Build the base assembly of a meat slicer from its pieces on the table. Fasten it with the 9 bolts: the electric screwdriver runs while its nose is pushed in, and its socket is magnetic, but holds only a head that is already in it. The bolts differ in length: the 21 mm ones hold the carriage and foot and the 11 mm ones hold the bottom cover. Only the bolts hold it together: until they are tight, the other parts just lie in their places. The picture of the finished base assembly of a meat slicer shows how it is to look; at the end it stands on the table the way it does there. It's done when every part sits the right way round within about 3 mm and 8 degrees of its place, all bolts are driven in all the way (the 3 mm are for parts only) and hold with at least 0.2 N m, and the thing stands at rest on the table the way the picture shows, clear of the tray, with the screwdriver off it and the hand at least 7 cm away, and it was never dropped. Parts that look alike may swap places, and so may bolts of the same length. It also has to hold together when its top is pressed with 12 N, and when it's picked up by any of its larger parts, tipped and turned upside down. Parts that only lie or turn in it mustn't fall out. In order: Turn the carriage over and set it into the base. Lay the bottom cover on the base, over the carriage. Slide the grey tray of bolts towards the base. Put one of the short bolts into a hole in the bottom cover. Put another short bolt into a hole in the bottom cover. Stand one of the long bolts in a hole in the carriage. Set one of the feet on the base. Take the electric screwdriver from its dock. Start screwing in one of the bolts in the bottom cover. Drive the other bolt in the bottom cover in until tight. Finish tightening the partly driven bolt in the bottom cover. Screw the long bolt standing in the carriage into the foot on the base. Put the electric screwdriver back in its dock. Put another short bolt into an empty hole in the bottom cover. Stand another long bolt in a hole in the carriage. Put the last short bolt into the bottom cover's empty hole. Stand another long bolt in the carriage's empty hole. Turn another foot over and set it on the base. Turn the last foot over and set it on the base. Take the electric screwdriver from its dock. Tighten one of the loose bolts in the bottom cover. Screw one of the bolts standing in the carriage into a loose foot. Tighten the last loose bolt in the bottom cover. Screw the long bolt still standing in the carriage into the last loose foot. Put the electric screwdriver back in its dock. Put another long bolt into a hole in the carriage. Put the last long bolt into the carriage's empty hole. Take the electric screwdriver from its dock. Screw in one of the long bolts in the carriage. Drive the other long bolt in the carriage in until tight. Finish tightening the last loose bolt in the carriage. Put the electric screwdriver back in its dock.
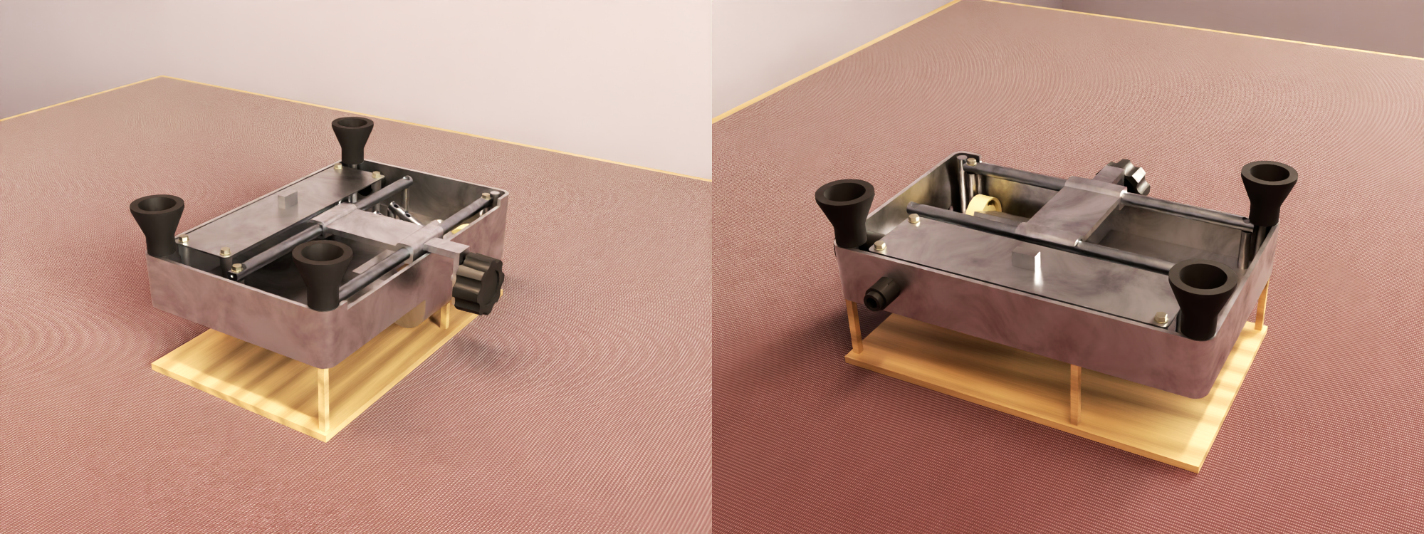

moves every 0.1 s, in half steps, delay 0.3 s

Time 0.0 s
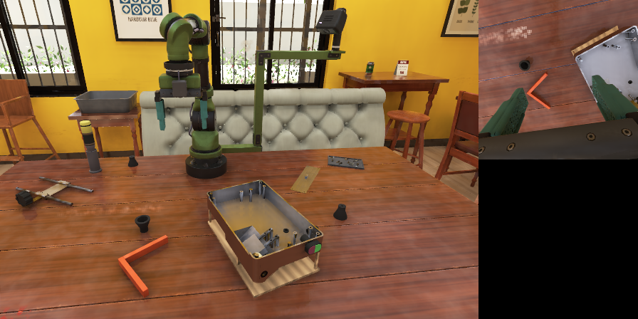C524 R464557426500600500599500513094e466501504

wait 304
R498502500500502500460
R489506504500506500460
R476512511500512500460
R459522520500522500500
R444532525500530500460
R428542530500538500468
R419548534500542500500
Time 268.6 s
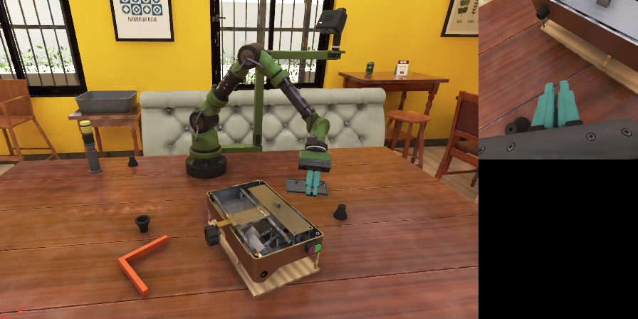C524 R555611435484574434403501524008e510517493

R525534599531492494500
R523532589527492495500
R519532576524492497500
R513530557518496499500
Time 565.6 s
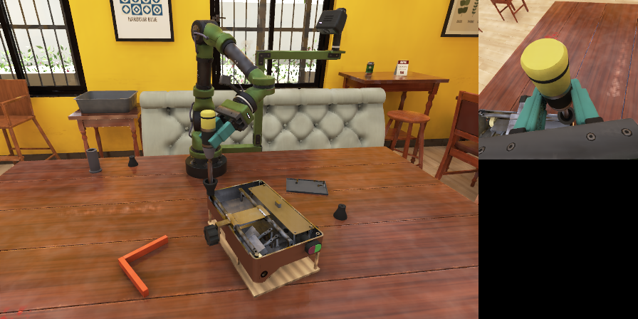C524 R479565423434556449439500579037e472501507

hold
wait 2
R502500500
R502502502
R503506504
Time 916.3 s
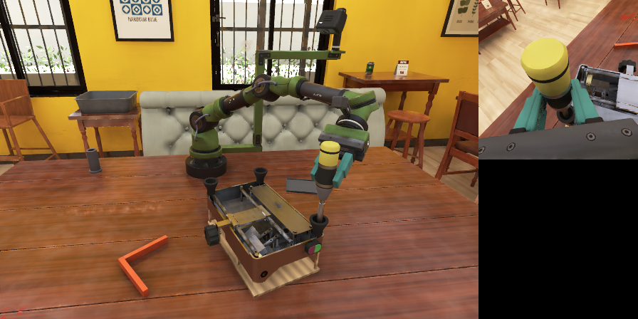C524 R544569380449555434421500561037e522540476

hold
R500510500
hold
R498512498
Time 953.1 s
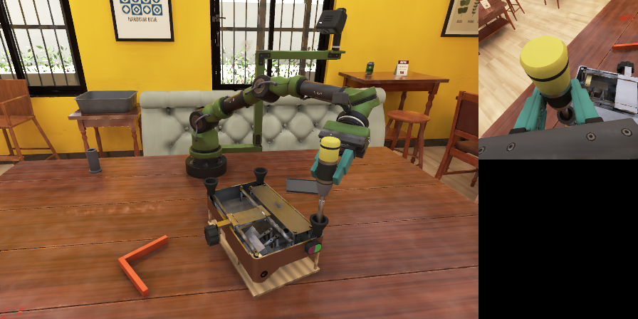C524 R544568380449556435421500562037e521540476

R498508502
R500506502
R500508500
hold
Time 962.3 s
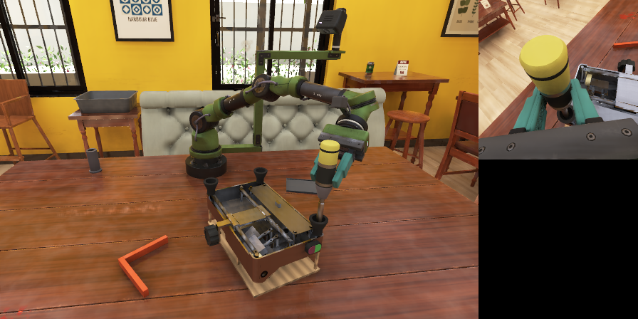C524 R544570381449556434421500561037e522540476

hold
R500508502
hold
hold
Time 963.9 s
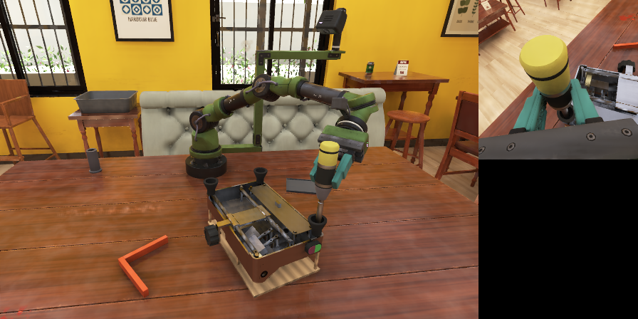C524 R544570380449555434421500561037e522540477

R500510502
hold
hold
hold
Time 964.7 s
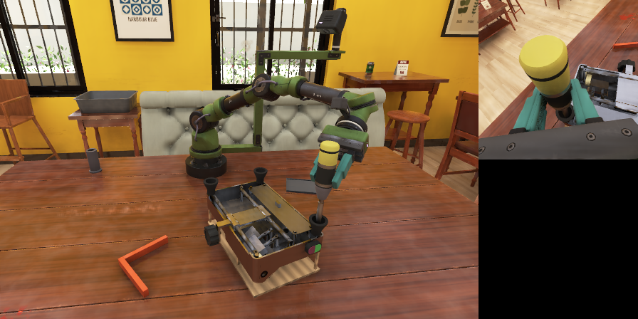C524 R544570381449555434421500561037e522540477

R502508502
hold
R498510502
hold
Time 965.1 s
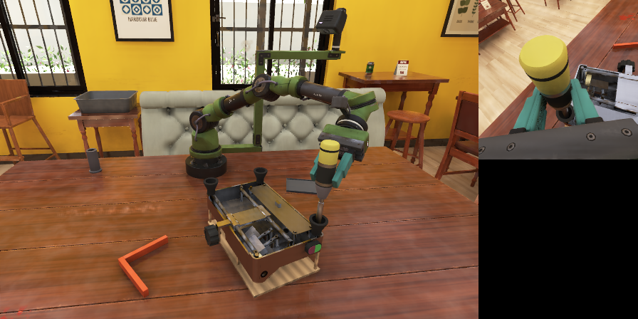C524 R544570381449555434421500561037e522540477

R498508500
hold
R500510498
hold
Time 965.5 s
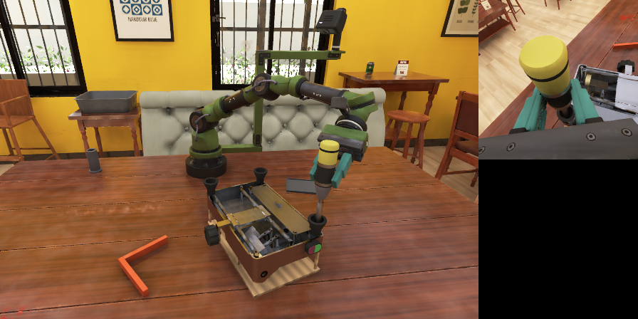C524 R544570381449555434421500561037e522539477

R502510498
R502510500
R502510502
hold
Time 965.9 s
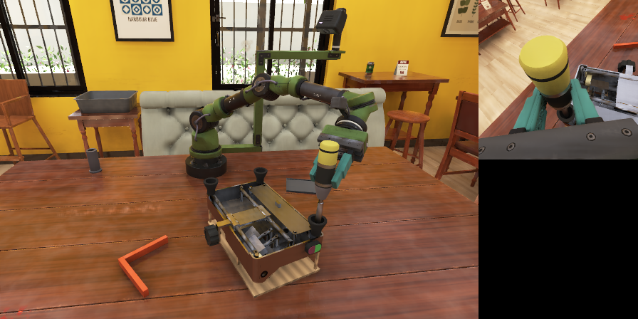C524 R544570380449555434421501561037e522539477

R502512502
R501512504
hold
R498510500
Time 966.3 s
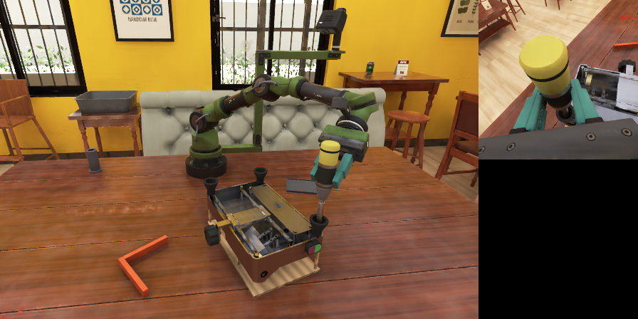C524 R544570380449555434421500561037e522540477

hold
hold
hold
hold
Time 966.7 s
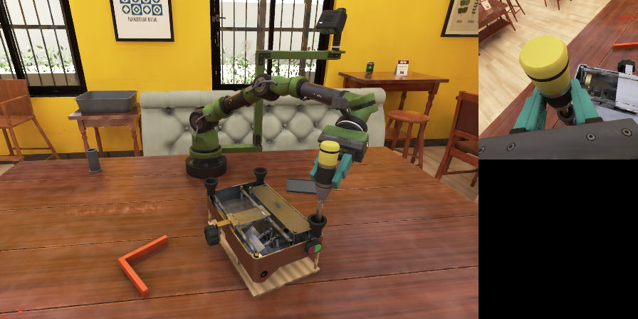C524 R544570381449555434421500561037e522539477

hold
hold
R500508500
R500504500
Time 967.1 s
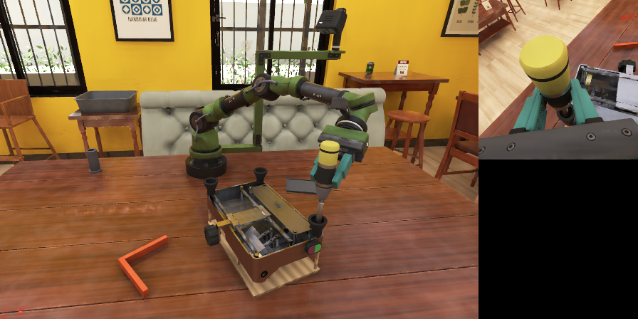C524 R544570381449555434421501561037e522539477

R498504502
hold
R498508502
hold
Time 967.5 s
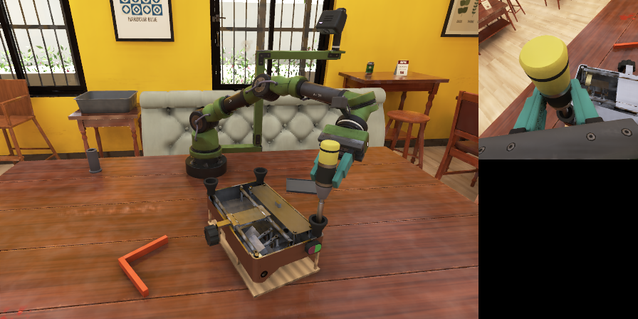C524 R544570381449555434421500561037e522540477

R498508500
R498510498
R499510496
R502508498
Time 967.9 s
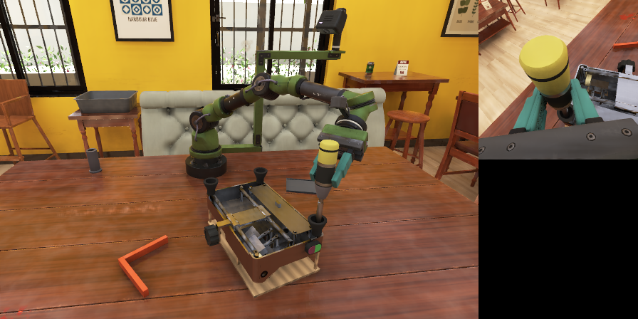C524 R544570381449555434421501561037e522539477

R504510499
hold
R502510502
R501510504
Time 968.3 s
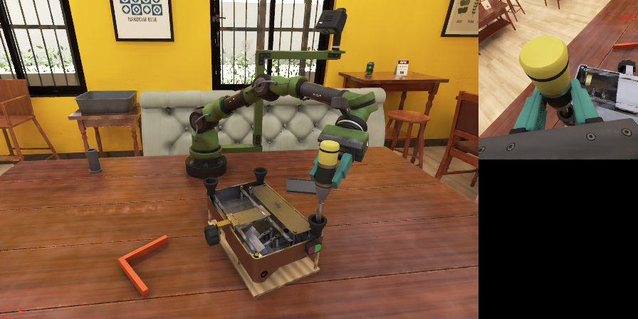C524 R544570380449555434421500561037e522540477

R499512506
hold
R497510505
R496510501
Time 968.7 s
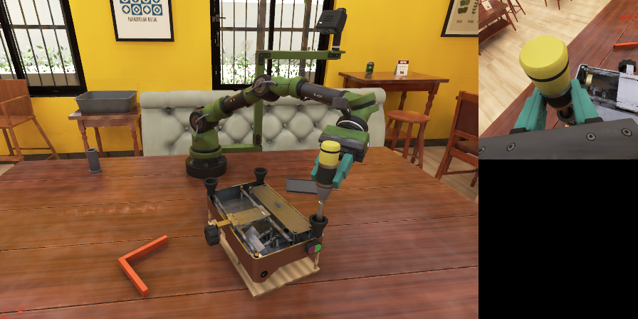C524 R544570381449555433421501561037e522540477

R498512498
hold
R502510500
hold
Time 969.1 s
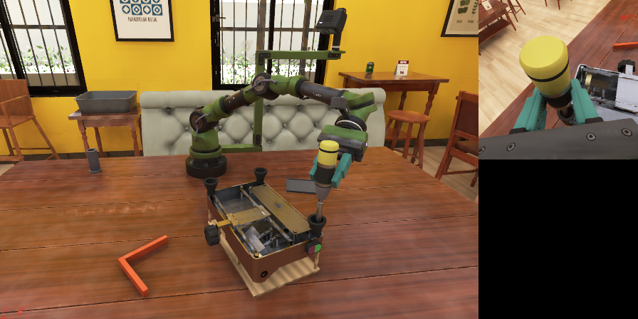C524 R544570381449555434421501561037e522539477

hold
hold
hold
hold
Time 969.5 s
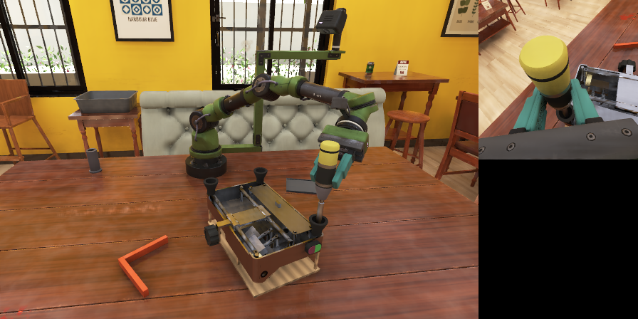C524 R544570381449555434421501561037e522539477

hold
hold
hold
hold
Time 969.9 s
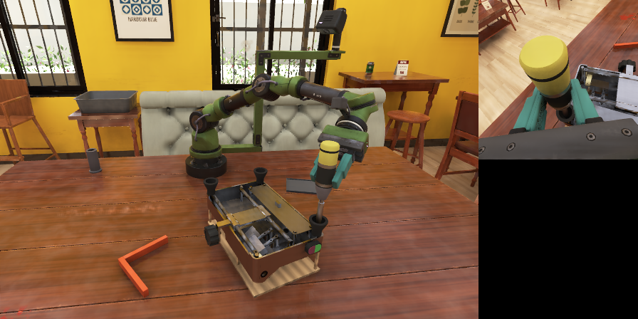C524 R544570381449555434421501561037e522539477

hold
hold
hold
hold
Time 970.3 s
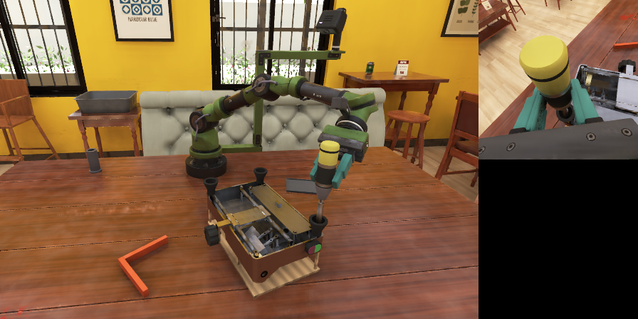C524 R544570381449555434421501561037e522539477

hold
hold
hold
hold
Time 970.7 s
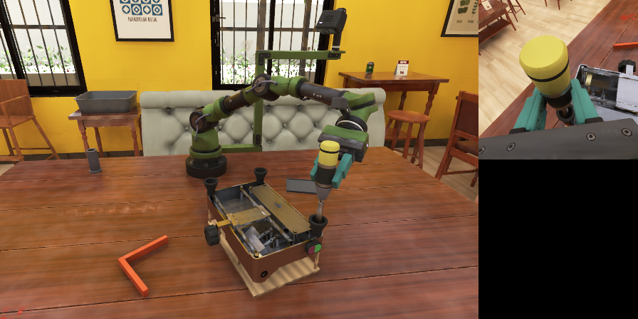C524 R544570381449555434421501561037e522539477

hold
hold
hold
hold
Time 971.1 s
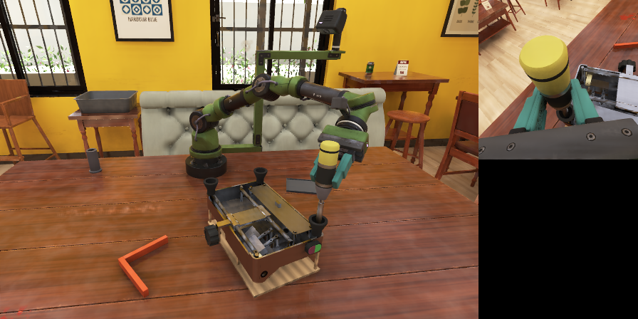C524 R544570381449555434421501561037e522539477

hold
hold
hold
hold
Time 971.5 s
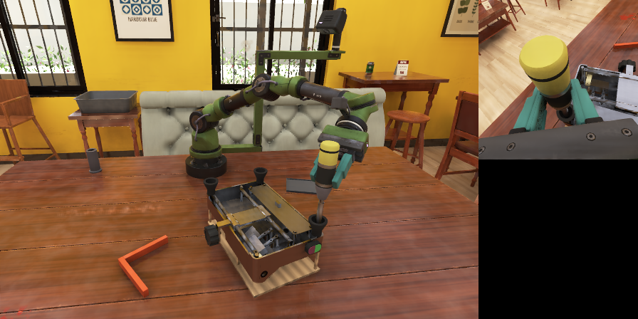C524 R544570381449555434421501561037e522539477

hold
hold
hold
hold
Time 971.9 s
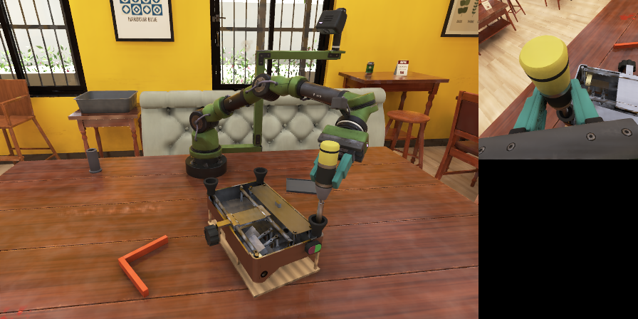C524 R544570381449555434421501561037e522539477

hold
hold
hold
hold
